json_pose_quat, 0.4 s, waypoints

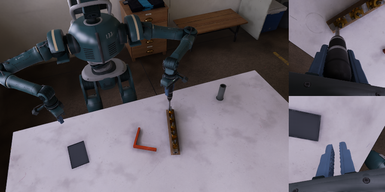R 332 -302 172, 1 1 -100, -86 -50 -1, 12. L 349 321 196, -2 -1 -100, 51 -86 0, 33. Base. Camera 1198 -37 1123, -67 17 -72, 29 96 -5
{"right": {"position": [0.332, -0.302, 0.172], "rotation": [0.004, -0.867, 0.498, -0.001], "gripper": 0.012}, "left": {"position": [0.349, 0.321, 0.196], "rotation": [0.002, 0.965, 0.262, -0.013], "gripper": 0.033}, "base": [0.000, 0.000, 0.000]}

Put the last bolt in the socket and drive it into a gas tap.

{"right": {"position": [0.333, -0.301, 0.172]}, "left": {"position": [0.349, 0.321, 0.191], "rotation": [0.003, 0.965, 0.262, -0.013], "gripper": 0.000}}
